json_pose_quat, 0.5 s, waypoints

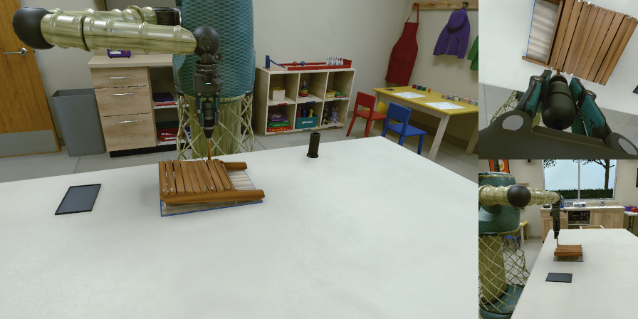R 552 -23 213, 1 0 -100, 18 -98 0, 35. Base. Camera 1463 4 517, -89 8 -45, 8 100 2
{"arm": {"position": [0.552, -0.023, 0.213], "rotation": [0.001, -0.996, -0.090, -0.005], "gripper": 0.035}, "base": [0.000, 0.000, 0.000]}

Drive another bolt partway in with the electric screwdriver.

{"arm": {"position": [0.554, -0.023, 0.211], "rotation": [0.000, -0.996, -0.090, -0.001], "gripper": 0.025}, "base": [0.000, 0.000, -0.001]}
